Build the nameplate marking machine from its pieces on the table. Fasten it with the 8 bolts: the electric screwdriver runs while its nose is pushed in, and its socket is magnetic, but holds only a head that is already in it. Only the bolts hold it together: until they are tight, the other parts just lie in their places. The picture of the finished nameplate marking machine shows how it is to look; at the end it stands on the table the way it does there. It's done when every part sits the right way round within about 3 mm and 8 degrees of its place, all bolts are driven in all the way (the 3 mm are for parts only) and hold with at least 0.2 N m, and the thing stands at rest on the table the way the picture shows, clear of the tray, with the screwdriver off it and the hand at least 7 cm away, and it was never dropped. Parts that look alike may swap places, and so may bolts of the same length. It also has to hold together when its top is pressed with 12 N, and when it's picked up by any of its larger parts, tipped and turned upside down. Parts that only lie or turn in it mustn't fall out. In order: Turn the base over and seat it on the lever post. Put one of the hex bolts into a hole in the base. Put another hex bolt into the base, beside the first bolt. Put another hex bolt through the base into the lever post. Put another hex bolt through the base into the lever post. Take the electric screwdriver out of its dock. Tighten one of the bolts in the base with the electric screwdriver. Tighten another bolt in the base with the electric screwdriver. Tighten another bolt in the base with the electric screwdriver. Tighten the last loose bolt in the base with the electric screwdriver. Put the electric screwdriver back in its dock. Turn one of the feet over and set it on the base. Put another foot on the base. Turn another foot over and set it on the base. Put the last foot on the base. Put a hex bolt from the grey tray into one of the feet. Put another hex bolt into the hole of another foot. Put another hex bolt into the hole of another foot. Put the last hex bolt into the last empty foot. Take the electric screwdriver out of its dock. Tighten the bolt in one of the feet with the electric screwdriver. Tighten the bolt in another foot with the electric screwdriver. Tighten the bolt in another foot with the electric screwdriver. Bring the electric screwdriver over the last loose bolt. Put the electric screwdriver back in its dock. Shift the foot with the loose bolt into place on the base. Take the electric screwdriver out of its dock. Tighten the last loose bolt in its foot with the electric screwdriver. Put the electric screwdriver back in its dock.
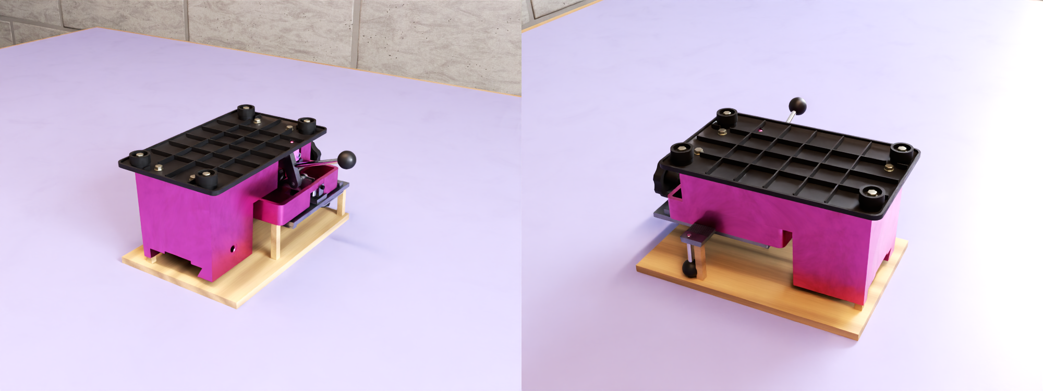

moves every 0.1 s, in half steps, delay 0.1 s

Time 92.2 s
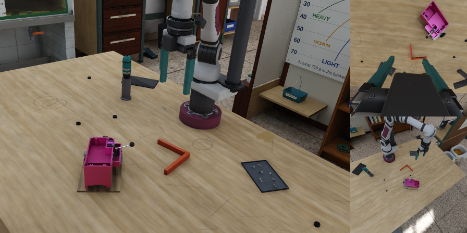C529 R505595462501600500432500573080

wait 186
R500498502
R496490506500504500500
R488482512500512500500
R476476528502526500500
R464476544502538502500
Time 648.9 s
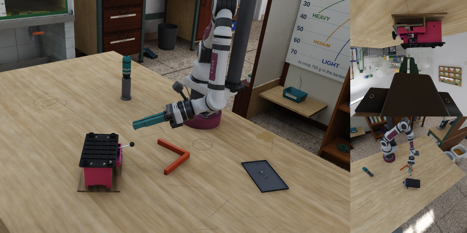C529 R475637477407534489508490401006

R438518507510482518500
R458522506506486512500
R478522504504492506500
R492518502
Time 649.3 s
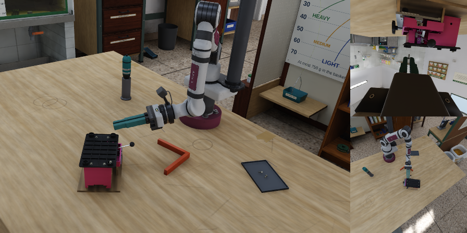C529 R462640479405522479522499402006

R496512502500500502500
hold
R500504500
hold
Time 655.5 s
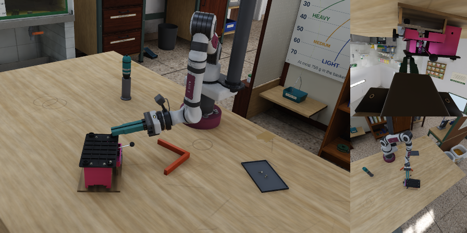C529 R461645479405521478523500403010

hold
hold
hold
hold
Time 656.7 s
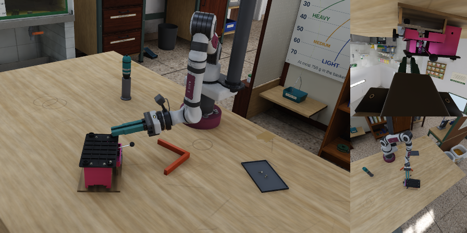C529 R461645479405521478523500403010

hold
hold
hold
hold
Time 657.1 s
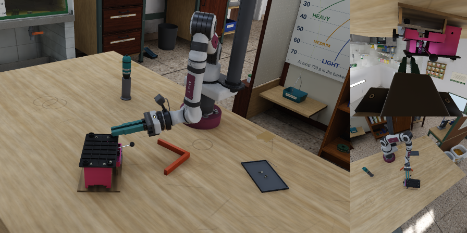C529 R461645479405521478523500403010

hold
hold
hold
hold
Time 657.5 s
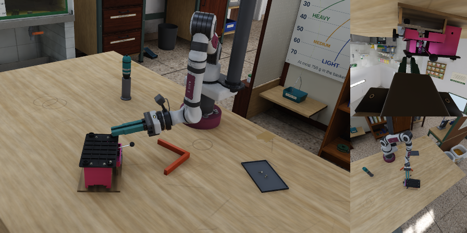C529 R461645479405521478523500403010

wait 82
R500490500
R502478500
R520468498494508496500
R544466498486520490500
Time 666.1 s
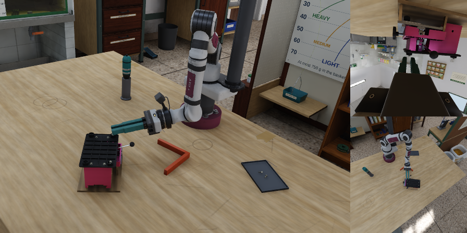C529 R461643479405521478523500403010

R564474495480530486500
R576486495474536484514
R588494493470540482500
R596502493470544478500
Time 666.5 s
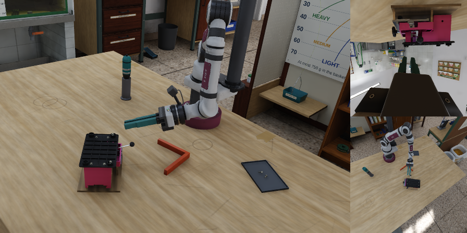C529 R473638479404527493503486401010

R600506493468544476500
R602508493468546478500
R602510495468546478500
R600512495468546476500
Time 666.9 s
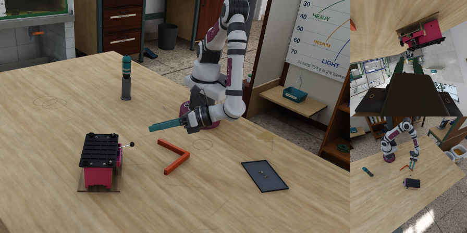C529 R494638477411542514470466411024

R598512495468546476500
R596514495468546476500
R596516495468546476500
R598518495468546478500
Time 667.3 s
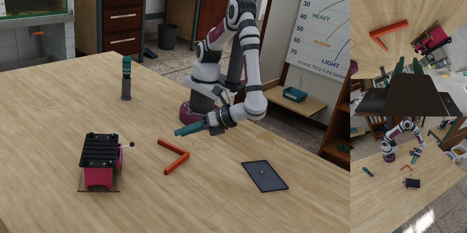C529 R515641476426561529438455436024

R600520497468546478500
R600524497468546476500
R600526497468546476500
R602528495468546476500
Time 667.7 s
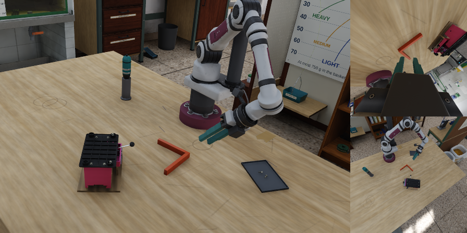C529 R535645475447578533416455471024

R602528495466546476500
R600528493466546474500
R598532493468546474500
R598536493468546476500
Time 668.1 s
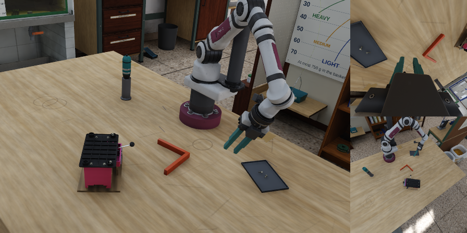C529 R556651473470592526406467509024

R596540495468546476500
R590544493470542476500
R576544493474536480500
R560542497480528484500
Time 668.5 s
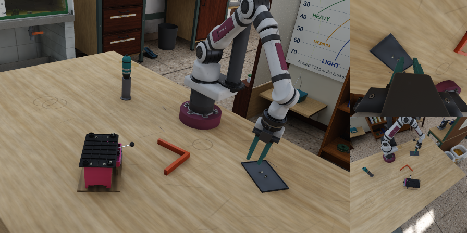C529 R576659472491599511411487544024

R540536498486518488500
R524530498492510492500
R512522500496506496500
R506514500
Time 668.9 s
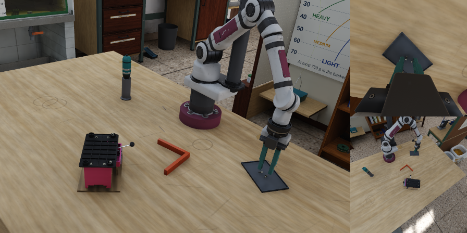C529 R585667471499600501418498557024

R502508500498500498500
hold
hold
hold
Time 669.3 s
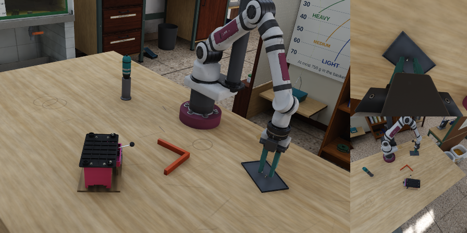C529 R586669471500600500418500558024

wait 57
R500502500500502500486
R500504500
R500506500500502500500
R502508500
